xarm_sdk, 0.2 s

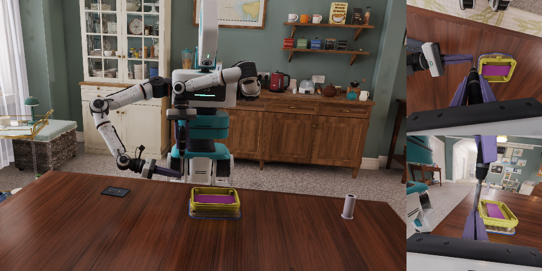R 350 -111 105, 0 98 -22, 100 0 0, 2. L 356 -100 247, 33 6 -94, -18 98 0, 30. Base. Camera 1744 -77 718, -96 5 -29, 4 100 4
right.set_servo_cartesian([350.4, -111.0, 104.7, -179.0, -77.6, 88.9])
right.set_gripper_position(14)
left.set_servo_cartesian([355.8, -99.9, 247.1, 180.0, 19.5, -169.8])
left.set_gripper_position(198)
base.move(0.0, 0.0, 0.0)

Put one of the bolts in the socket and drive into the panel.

right.set_servo_cartesian([350.3, -110.8, 107.1, -179.0, -78.1, 89.1])
right.set_gripper_position(2)
left.set_servo_cartesian([355.9, -98.9, 250.1, 179.8, 19.5, -169.9])
left.set_gripper_position(0)
